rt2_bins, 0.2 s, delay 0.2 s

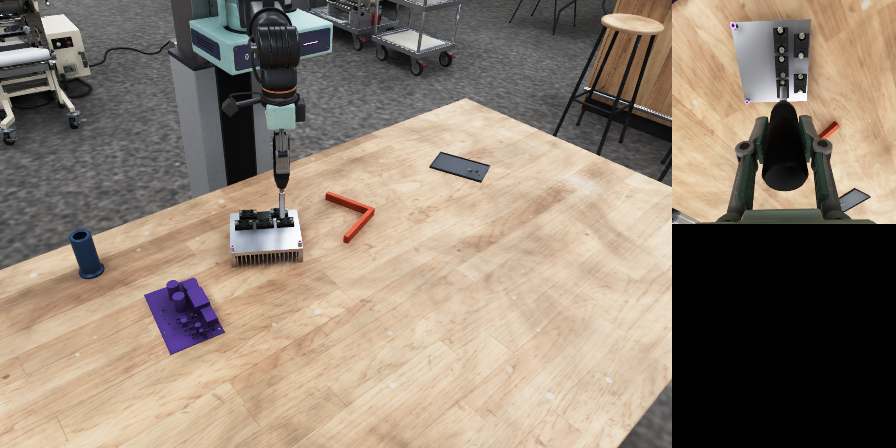R 603 -274 200, 0 1 -100, -87 49 0, 33. Base. Camera 1345 -763 723, -60 52 -61, 63 78 4

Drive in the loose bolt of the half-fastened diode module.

0 129 129 128 128 128 128 216 128 128 128
